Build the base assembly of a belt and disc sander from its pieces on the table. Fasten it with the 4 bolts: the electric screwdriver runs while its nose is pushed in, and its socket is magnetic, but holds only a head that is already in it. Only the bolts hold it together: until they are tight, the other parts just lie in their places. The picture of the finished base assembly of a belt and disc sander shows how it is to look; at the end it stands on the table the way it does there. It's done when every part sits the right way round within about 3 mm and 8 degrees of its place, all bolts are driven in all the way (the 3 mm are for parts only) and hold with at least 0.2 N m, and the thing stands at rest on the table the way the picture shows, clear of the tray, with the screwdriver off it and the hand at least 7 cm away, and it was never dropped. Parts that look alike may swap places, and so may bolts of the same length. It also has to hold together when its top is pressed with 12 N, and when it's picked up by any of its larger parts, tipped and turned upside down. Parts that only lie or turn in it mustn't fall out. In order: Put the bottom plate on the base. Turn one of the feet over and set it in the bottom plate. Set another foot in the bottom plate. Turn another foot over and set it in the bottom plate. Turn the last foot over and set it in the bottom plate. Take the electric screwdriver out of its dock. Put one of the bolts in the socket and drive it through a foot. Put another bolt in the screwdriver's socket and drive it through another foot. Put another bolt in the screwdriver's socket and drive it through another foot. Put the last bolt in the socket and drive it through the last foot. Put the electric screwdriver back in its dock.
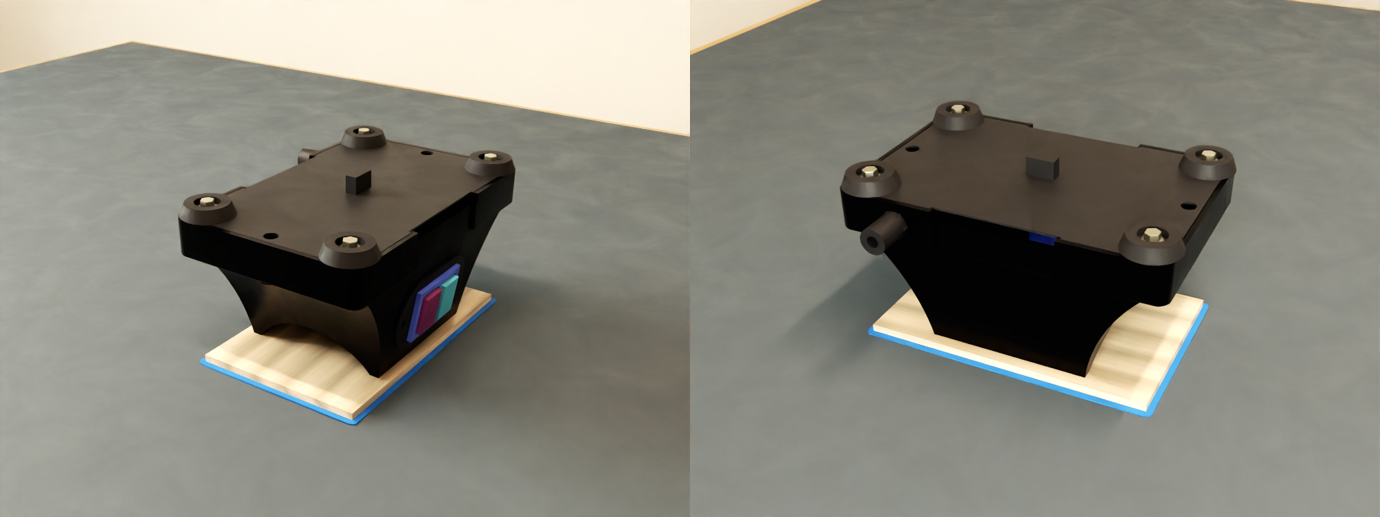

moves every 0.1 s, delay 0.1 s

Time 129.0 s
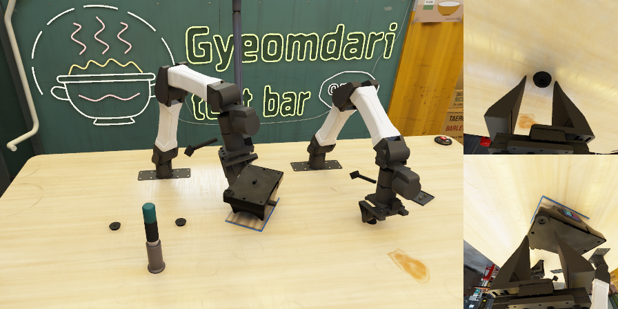C529 R497651481525597493476513596048 L609689482501600491595502531052

hold
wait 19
L502502499
L505503499500500500489
L505504499
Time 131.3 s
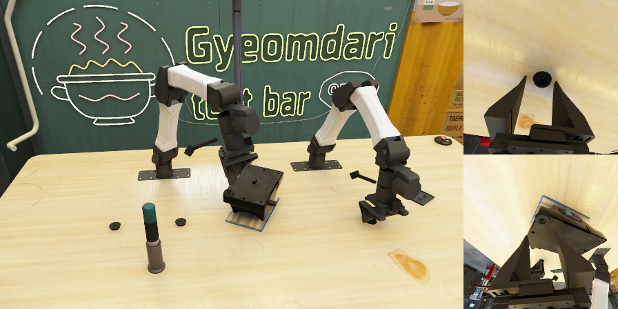C529 R497651481525597493476513596048 L610689482501600491595502532048

hold
L503502498
L502501498499502500488
hold
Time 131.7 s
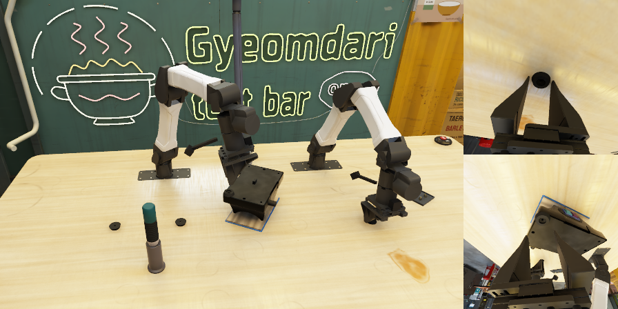C529 R497651481525597493476513596048 L610690482501600492595502532033

hold
L501500498
L501497498498501499495
L500492498497501499500
L500486498496501499500
L500483499495500499500
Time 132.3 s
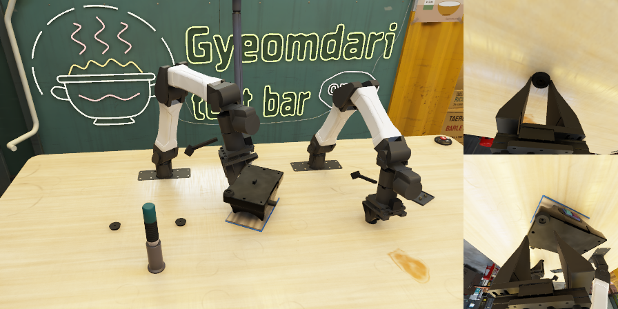C529 R497651481525597493476513596048 L610689482501600491595502532033

L500484500496500499500
L499489501497500499500
hold
L499497502
